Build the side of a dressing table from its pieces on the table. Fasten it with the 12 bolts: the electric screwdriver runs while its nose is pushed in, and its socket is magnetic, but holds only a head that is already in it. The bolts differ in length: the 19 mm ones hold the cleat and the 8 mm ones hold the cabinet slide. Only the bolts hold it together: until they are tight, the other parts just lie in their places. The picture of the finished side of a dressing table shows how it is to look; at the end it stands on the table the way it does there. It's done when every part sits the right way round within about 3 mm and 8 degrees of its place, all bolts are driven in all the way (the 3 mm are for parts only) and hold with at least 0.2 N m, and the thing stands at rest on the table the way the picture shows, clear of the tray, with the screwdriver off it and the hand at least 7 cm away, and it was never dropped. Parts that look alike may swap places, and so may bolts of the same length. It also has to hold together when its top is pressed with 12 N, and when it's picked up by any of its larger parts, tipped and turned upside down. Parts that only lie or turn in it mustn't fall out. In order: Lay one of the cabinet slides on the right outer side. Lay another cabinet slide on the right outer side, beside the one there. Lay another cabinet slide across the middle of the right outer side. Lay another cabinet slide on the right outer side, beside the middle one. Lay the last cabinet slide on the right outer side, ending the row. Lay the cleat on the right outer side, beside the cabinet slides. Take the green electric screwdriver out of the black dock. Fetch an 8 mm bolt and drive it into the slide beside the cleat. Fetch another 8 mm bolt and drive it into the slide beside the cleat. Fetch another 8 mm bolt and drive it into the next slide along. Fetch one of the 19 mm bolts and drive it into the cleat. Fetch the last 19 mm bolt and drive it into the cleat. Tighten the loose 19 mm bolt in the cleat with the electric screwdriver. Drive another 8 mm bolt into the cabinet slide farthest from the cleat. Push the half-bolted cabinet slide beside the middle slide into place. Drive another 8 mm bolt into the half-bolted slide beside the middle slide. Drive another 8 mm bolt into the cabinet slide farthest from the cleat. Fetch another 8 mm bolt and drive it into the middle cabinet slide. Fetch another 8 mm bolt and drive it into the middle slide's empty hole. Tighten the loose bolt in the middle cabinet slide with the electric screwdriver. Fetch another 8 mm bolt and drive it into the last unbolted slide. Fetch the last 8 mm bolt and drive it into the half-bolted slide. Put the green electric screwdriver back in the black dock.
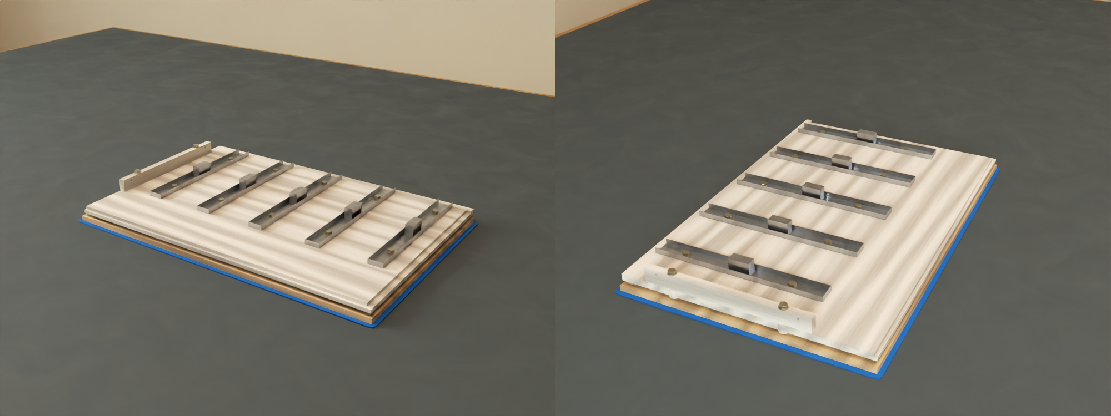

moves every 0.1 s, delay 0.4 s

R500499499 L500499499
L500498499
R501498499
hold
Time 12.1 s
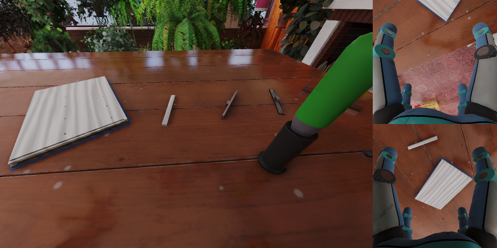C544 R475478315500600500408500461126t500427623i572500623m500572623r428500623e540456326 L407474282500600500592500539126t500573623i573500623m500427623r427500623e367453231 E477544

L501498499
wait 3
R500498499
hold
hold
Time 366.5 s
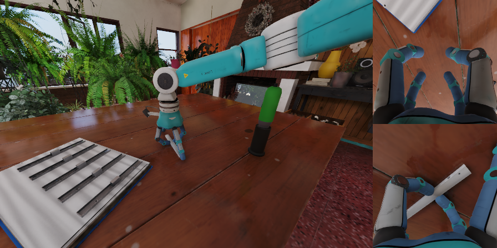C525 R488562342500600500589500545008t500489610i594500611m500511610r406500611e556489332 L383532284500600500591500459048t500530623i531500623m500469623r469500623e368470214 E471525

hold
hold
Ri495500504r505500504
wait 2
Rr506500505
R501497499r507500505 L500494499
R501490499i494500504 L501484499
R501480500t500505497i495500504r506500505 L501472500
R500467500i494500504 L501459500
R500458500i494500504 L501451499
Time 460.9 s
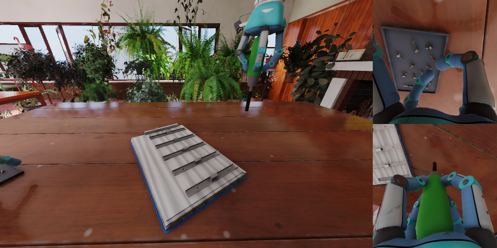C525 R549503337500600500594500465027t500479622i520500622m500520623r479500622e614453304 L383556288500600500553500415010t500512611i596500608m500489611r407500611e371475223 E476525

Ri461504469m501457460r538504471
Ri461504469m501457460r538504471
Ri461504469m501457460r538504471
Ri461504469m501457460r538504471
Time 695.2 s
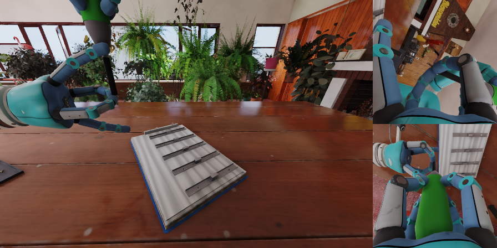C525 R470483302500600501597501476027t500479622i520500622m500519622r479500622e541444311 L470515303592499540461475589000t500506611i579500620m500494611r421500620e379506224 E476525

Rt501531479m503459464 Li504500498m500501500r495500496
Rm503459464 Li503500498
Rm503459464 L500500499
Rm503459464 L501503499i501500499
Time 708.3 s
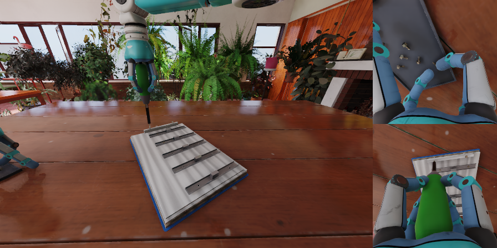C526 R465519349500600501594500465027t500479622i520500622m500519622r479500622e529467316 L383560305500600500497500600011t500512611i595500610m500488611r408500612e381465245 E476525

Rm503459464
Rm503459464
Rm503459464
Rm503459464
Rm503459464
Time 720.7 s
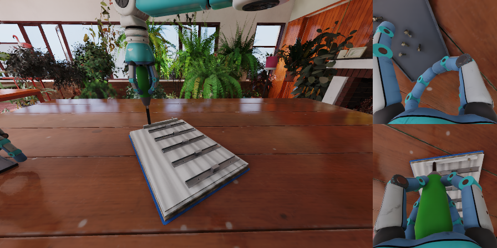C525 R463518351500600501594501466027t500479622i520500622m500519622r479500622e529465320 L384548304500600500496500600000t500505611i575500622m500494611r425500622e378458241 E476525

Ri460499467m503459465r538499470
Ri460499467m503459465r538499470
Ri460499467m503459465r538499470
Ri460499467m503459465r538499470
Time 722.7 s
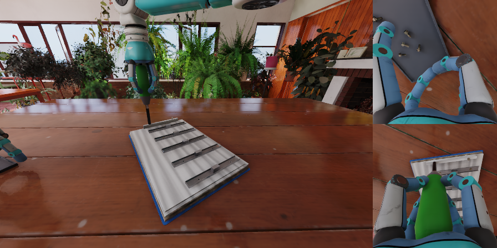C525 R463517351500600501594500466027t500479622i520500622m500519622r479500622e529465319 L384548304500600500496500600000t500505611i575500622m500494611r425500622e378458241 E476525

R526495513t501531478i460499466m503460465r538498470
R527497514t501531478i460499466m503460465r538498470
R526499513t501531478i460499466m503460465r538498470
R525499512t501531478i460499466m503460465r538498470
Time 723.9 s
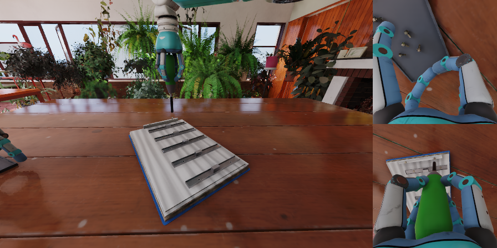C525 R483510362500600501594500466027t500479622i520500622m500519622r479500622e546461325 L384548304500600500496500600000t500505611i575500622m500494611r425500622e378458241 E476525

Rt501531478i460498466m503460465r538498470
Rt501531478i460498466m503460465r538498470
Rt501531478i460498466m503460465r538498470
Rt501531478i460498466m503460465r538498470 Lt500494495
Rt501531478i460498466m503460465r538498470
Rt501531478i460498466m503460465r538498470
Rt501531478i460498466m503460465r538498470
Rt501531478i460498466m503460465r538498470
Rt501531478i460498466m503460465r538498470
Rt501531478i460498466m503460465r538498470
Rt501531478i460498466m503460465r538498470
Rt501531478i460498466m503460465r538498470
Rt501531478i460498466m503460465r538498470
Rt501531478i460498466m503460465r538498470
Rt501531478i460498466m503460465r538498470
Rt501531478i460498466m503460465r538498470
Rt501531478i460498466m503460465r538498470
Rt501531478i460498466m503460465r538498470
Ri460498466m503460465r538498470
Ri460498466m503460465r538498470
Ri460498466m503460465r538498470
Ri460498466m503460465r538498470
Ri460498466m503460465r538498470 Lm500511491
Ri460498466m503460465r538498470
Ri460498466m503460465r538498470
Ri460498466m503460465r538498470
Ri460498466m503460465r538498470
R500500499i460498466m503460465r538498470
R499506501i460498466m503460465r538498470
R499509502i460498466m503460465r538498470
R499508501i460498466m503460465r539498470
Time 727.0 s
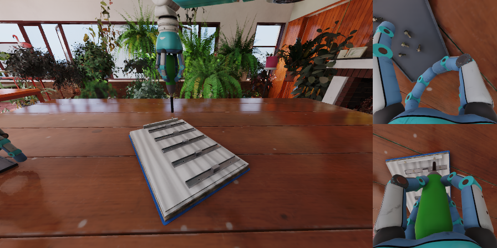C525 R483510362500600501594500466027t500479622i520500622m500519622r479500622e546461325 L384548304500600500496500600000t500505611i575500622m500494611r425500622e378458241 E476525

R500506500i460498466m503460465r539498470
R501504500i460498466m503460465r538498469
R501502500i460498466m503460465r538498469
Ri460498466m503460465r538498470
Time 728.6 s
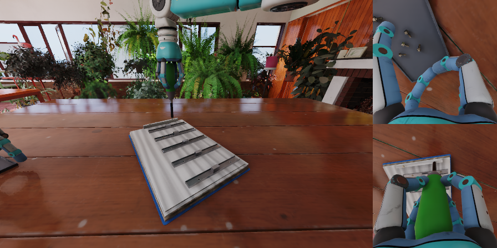C525 R483516363500600501594500466027t500479622i520500622m500519622r479500622e545464325 L384548304500600500496500600000t500505611i575500622m500494611r425500622e378458241 E476525

Rt501531479i460498466m503460466r538498470
Rt501531479i460498466m503460466r538498470
Rt501531479i460498466m503460466r538498470 Lt500494496
Rt501531479i460498466m503460466r538498470
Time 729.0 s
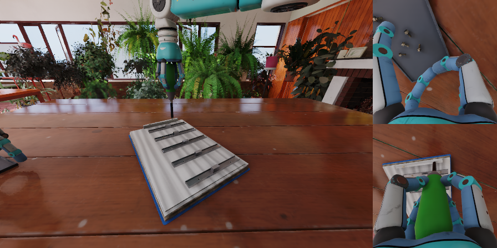C525 R483516363500600501594500466027t500479622i520500622m500519622r479500622e545464325 L384548304500600500496500600000t500505611i575500622m500494611r425500622e378458241 E476525

R500502499t501531479i460498466m503460466r538498470
Rt501531479i460498466m503460466r538498470
Rt501531478i460498466m503460466r538498470
R501502499t501531479i460498466m503460466r538498470
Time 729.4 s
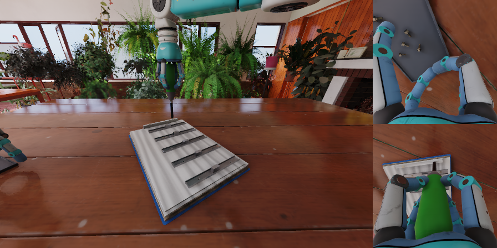C525 R483516363500600501594500466027t500479622i520500622m500519622r479500622e545464325 L384548304500600500496500600000t500505611i575500622m500494611r425500622e378458241 E476525

R501501499t501531479i460498466m503460466r538498470
Rt501531479i460498466m503460466r538498470
R501502499t501531479i460498466m503460466r538498470
Rt501531479i460498466m503460466r538498470
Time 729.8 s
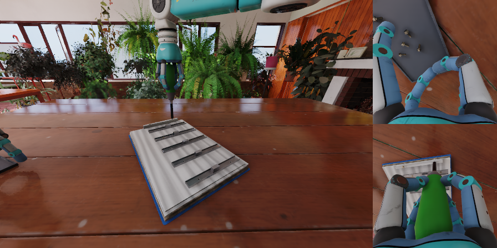C525 R483516363500600501594500466027t500479622i520500622m500519622r479500622e545464325 L384548304500600500496500600000t500505611i575500622m500494611r425500622e378458241 E476525

Rt501531479i460498466m503460466r538498470 Lt500494495
Rt501531479i460498466m503460466r538498470
R500502500t501531479i460498466m503460466r538498470
Rt501531479i460498466m503460466r538498470
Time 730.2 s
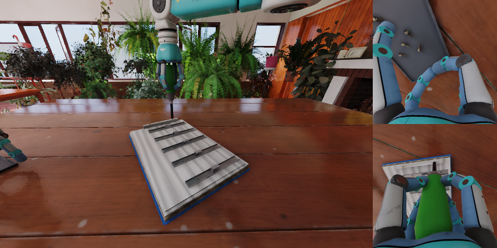C525 R483517363500600501594500466027t500479622i520500622m500519622r479500622e545464325 L384548304500600500496500600000t500505611i575500622m500494611r425500622e378458241 E476525

R501502499t501531478i460498466m503460466r538498470
R501502499t501531478i460498466m503460466r538498470
Rt501531479i460498466m503460466r538498470
Rt501531479i460498466m503460466r538498470
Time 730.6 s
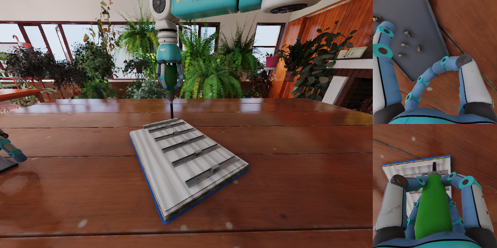C525 R483517363500600501594500466027t500479622i520500622m500519622r479500622e545464325 L384548304500600500496500600000t500505611i575500622m500494611r425500622e378458241 E476525

R501503499t501531479i460498466m503460466r538498470
Ri460498466m503460466r538498470
Rt501531479i460498466m503460466r538498470
Rt501531479i460498466m503460466r538498470
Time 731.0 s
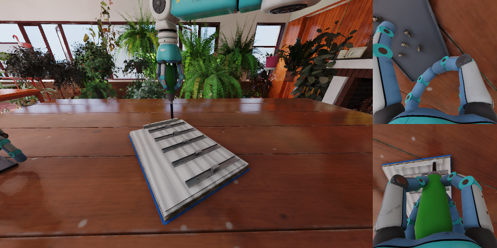C525 R483517363500600501594500466027t500479622i520500622m500519622r479500622e545465325 L384548304500600500496500600000t500505611i575500622m500494611r425500622e378458241 E476525

Rt501531479i460498466m503460466r538498470
Ri460498466m503460466r538498470
Rt501531479i460498466m503460466r538498470
R500503499t501531479i460498466m503460466r538498470
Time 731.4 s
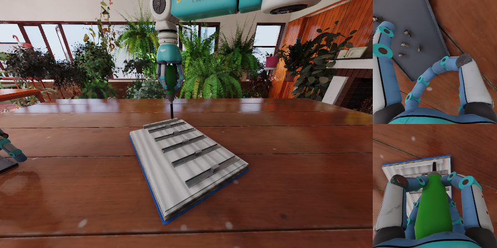C525 R483517363500600501594500466027t500479622i520500622m500519622r479500622e545465325 L384548304500600500496500600000t500505611i575500622m500494611r425500622e378458241 E476525

Ri460498466m503460466r538498470
Rt501531478i460498466m503460466r538498470
R501502499t501531478i460498466m503460466r538498470
Ri460498466m503460466r538498470
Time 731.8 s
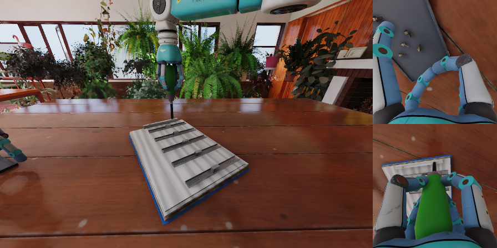C525 R483517363500600501594501466027t500479622i520500622m500519622r479500622e545465325 L384548304500600500496500600000t500505611i575500622m500494611r425500622e378458241 E476525

Rt501531479i460498466m503460466r538498470
R501503499t501531479i460498466m503460466r538498470
Rt501531479i460498466m503460466r538498470
Rt501531479i460498466m503460466r538498470
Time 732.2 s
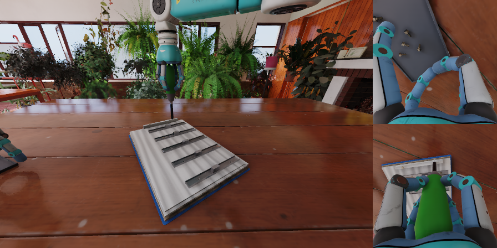C525 R483517363500600501594500466027t500479622i520500622m500519622r479500622e545465325 L384548304500600500496500600000t500505611i575500622m500494611r425500622e378458241 E476525

Rt501531479i460498466m503460466r538498470
Ri460498466m503460466r538498470
Ri460498466m503460466r538498470
Ri460498466m503460466r538498470
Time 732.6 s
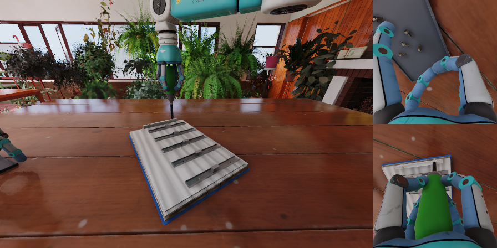C525 R483517363500600501594500466027t500479622i520500622m500519622r479500622e545465325 L384548304500600500496500600000t500505611i575500622m500494611r425500622e378458241 E476525

R501503499i460498466m503460466r538498470
Ri460498466m503460466r538498470
Rt501531479i460498466m503460466r538498470
Rt501531479i460498466m503460466r538498470
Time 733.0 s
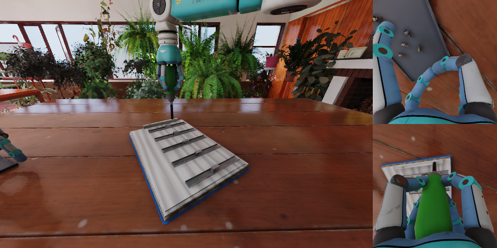C525 R483518363500600501594500466027t500479622i520500622m500519622r479500622e545465325 L384548304500600500496500600000t500505611i575500622m500494611r425500622e378458241 E476525

Rt501531479i460498466m503460466r538498470
Ri460498466m503460466r538498470
Rt501531479i460498466m503460466r538498470
R501503499t501531479i460498466m503460466r538498470
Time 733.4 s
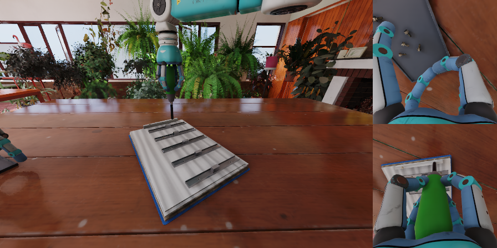C525 R483518363500600501594501466027t500479622i520500622m500519622r479500622e545465325 L384548304500600500496500600000t500505611i575500622m500494611r425500622e378458241 E476525

Rt501531479i460498466m503460466r538498470
Rt501531479i460498466m503460466r538498470
Rt501531479i460498466m503460466r538498470
Ri460498466m503460466r538498470
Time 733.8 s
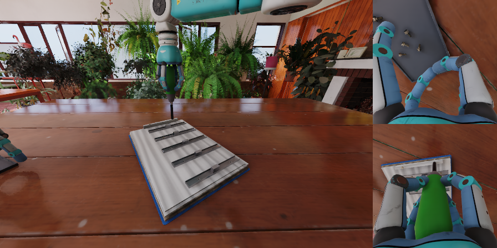C525 R483518363500600501594501466027t500479622i520500622m500519622r479500622e545465325 L384548304500600500496500600000t500505611i575500622m500494611r425500622e378458241 E476525

Rt501531479i460498467m503460466r538498470
Rt501531479i460498466m503460466r538498470
Rt501531479i460498466m503460466r538498470
Rt501531479i460498466m503460466r538498470
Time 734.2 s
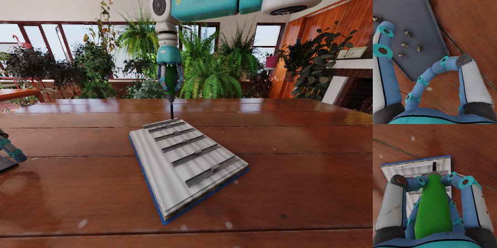C525 R483518363500600501594501467027t500479622i520500622m500519622r479500622e545465325 L384548304500600500496500600000t500505611i575500622m500494611r425500622e378458241 E476525

Rt501531479i460498466m503460466r538498470
Rt501531479i460498466m503460466r538498470
R500500500t501531479i460498466m503460466r538498470 L500492500
R501496500t501531479i460498466m503460466r538498470 L500482500
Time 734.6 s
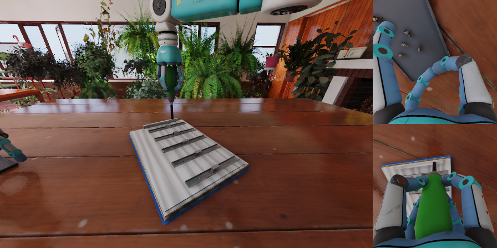C525 R483518363500600501594501466027t500479622i520500622m500519622r479500622e545465325 L384548304500600500496500600000t500505611i575500622m500494611r425500622e378458241 E476525

R501492499i460498466m503460466r538498470 L503475499500500499500
R501489498i460498466m503460466r538498470 L507473499501500497500
R500478498i460498466m503460466r539498470 L513477498503500493500
R500467498t501531478i460498466m503460466r538498470 L517484497505499488500
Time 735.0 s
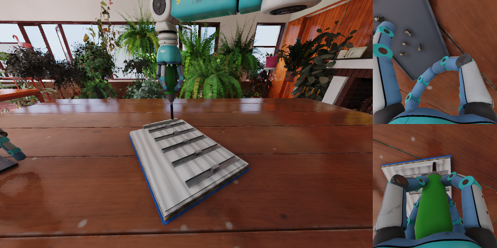C525 R483517363500600501594500466027t500479622i520500622m500519622r479500622e545465325 L384546304500600500496500600000t500505611i575500622m500494611r425500622e378457241 E476525

R497462491i460498466m503460466r538498470 L520489497506499485500
R494463480i460498466m503460466r538498470 L522492497506499485500
R491467468i460498466m503460466r538498470 L523492498506498485500
R487472459i460498466m503460466r538498470 L523492498506498485500
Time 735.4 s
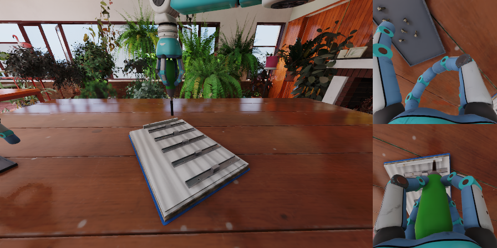C525 R483511363500600501594500466027t500479622i520500622m500519622r479500622e545463325 L388536304507600503496497600000t500505611i575500622m500494611r425500622e377452237 E476525

R485475455i460498466m503460466r538498470 L523493497506499484500
R485476454i460498466m503460466r538498470 L523492497507499484500
R486476454i460498466m503460466r538498470 L523492498506499485500
R486476454i460498466m503460466r538497470 L523492498506499485500
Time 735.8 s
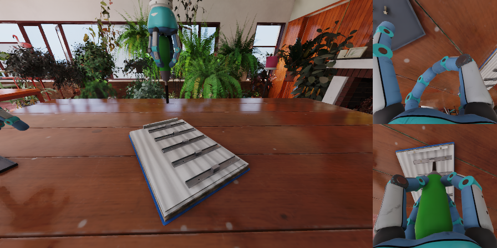C525 R480497353500600501594500466027t500479622i520500622m500519622r479500622e545455324 L399533303529595513491489599000t500505611i575500622m500494611r425500622e372454231 E476525

R486477455i460498466m503460466r539497470 L524493497506499484500
R485477455i460498466m503460466r539497470 L523492497506499484500
R486478457i460498466m503460466r538497470 L523492497506499484500e495513492
R488480462i460498466m503460466r538497470 L524492498506499485500
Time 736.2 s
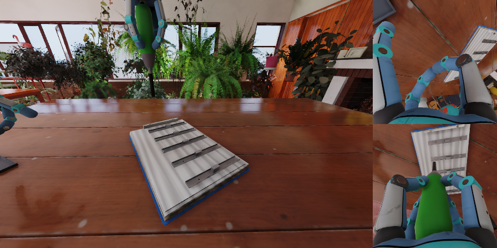C525 R473487333500600501594500466027t500479622i520500622m500519622r479500622e544448322 L409530303550584522487482598000t500505611i575500622m500494611r425500622e368458225 E476525

R491484470i460498466m503460466r539497470 L524493499506499485500
R493489479i460498466m503460466r539497470 L524494498505499484500
R496493488i460498466m503460466r539497470 L524493498505499484500
Ri460498465m503460466r538497469 L524492498506499484500
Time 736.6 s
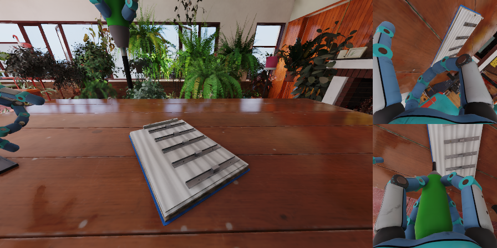C525 R467479314500600501594500466027t500479622i520500622m500519622r479500622e539442318 L420527303568567530480477595000t500505611i575500622m500494611r425500622e366465221 E476525

R501497498i460498465m503460466r538497469 L524492498506499484500
Ri460498466m503460467r538497470 L523493498506500484500
Ri460498466m503460467r538497470 L524494497505500484500
Ri460498466m503460466r539497470 L524494497505499485500
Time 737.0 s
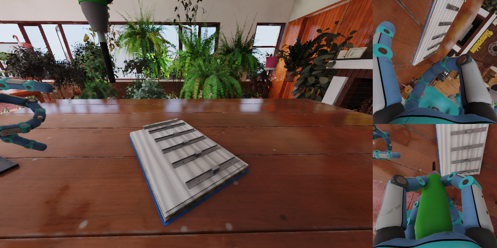C525 R465476306500600501594500466027t500479622i520500622m500519622r479500622e535439315 L431524302581547536473475593000t500505611i575500622m500494611r425500622e364474219 E476525

Ri460498465m503460466r539497469 L524493498505499485500
Ri460498465m503460466r539497469 L524493499505500485500
Ri460498466m503460467r538497470 L522494501505500487500
Ri460498466m503460467r538497470 L521495502504500491500
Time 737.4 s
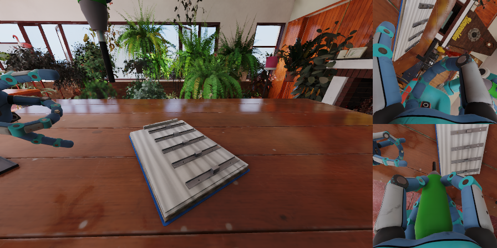C525 R465476306500600501594500466027t500479622i520500622m500519622r479500622e535439315 L441521302589523540466474591000t500505611i575500622m500494611r425500622e365487217 E476525

Ri460498465m503460466r538497469 L522496504502500495500
Ri460498465m503460466r539497469 L525497507
Ri460498466m503460467r539497470 L523498508
Ri460498466m503460467r538497470 L519498507
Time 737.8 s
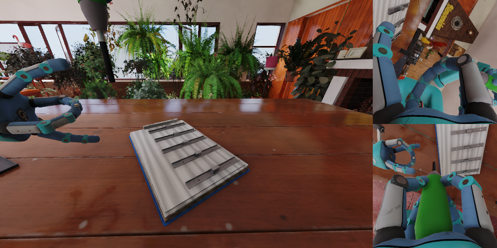C525 R465476306500600501594500466027t500479622i520500622m500519622r479500622e535439315 L451518303591501541461475589000t500505611i575500622m500494611r425500622e369502217 E476525

Ri460498465m503460466r538497469 L512498504
Ri460498465m503460466r539497469
Ri460498466m503460467r539497470
Ri460498466m503460467r538497470
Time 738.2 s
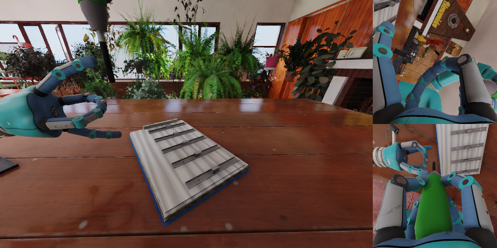C525 R465476306500600501594500466027t500479622i520500622m500519622r479500622e535439315 L461517306591498541460475588000t500505611i575500622m500494611r425500622e373507223 E476525

Ri460498465m503460466r538497469
Ri460498465m503460466r539497469 L501499499
Ri460498466m503460467r539497470
Ri460497466m503460467r538497470
Ri460497466m503460467r538497470
Ri460497465m503460466r539497469
Ri460497465m503460466r539497469
Ri460497466m503460467r538497470
Ri460497466m503460467r538497470
Ri460497466m503460467r539497470
Ri460497465m503460466r539497469
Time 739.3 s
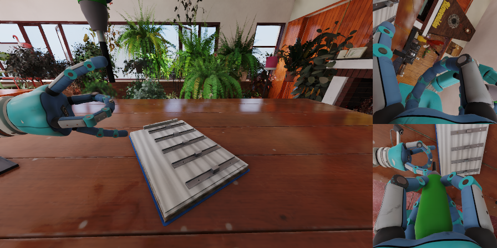C525 R465476306500600501594500466027t500479622i520500622m500519622r479500622e535439315 L463517307591498541460475588000t500505611i575500622m500494611r425500622e375507225 E476525

Ri460497465m503460466r539497469
Ri460497466m503460467r538497470
Ri460497466m503460467r538497470
Ri460497466m503460467r539497470
Ri460497466m503460467r539497470
Ri460497465m503460466r539497469
Ri460497465m503460466r539497469
Ri460497466m503460467r538497470
Ri460497466m503460467r538497470
Ri460497466m503460467r539497470
Ri460497466m503460467r539497470
Ri460497465m503460466r539497469
Ri460497465m503460466r539497469
Ri460497466m503460467r538497470
Ri460497466m503460467r538497470
Ri460497466m503460467r539497470
Ri460497466m503460467r539497470
Ri460497466m503460467r539497470
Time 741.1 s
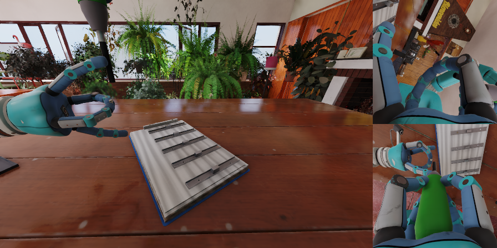C525 R465476306500600501594500466027t500479622i520500622m500519622r479500622e535439315 L463517307591498541460475588000t500505611i575500622m500494611r425500622e375507225 E476525

Ri460497466m503460467r539497470
Ri460497466m503460467r539497470
Ri460497466m503460467r539497470
Ri460497466m503460467r539497470
Ri460497466m503460467r539497470
Ri460497466m503460467r539497470
Ri460497466m503460467r539497470
Ri460497466m503460467r539497470 L500497499
R500498499500496501500i460497466m503460467r539497470 L500494499
R500498499500491501500i460497466m503460467r539497470 L500490500
R501498499500486500500i460497466m503460467r539497470 L500489500
R501498499500484500500i460497466m503460467r539497470 L500489499
R501498499500486500500i460497466m503460467r539497470 L500493499
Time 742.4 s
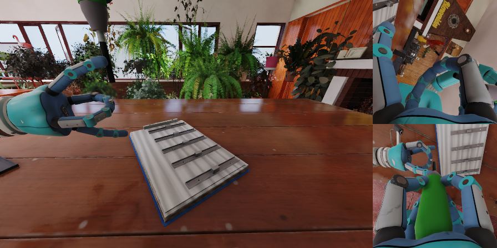C525 R465476306500600501594500466027t500479622i520500622m500519622r479500622e535439315 L463517307591498541460475588000t500505611i575500622m500494611r425500622e375507225 E476525

R501497499500490500500i460497466m503460467r539497470e501498498
R501497499500495500500i460497466m503460467r539497470
Ri460497466m503460467r539497470 L501498499
R500497499i460497465m503460467r539497469
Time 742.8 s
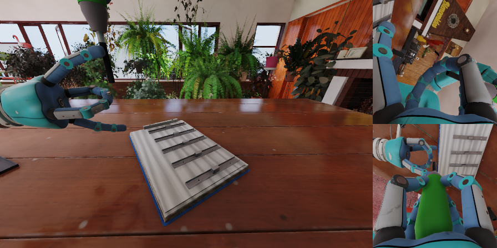C525 R465476306499600501599501484027t500479622i520500622m500519622r479500622e535440315 L463513307591499541460475588000t500505611i575500622m500494611r425500622e374505225 E476525

Ri460497465m503460467r539497469 Lm500510492
Ri460497466m503460467r539497470 L500499499
Ri460497466m503460467r539497470
Ri460497465m503460467r539497469
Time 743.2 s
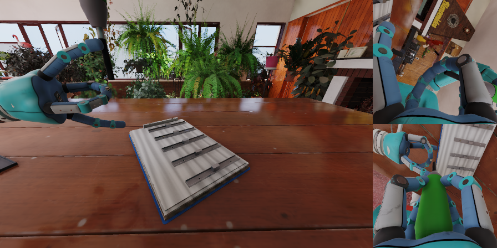C525 R465475306499600501600501494027t500479622i520500622m500519622r479500622e535439315 L463512307591498541460475588000t500505611i575500622m500494611r425500622e373504226 E476525

Ri459497465m503460467r539497469
Ri460497465m503460467r539497469
Ri460497465m503460467r539497469
Ri460497465m503460467r539497469
Ri460497465m503460467r539497469
Ri460497465m503461467r539497469
Ri460497465m503461467r539497469
Ri460497465m503461467r539497469
Ri460497465m503461467r539497469
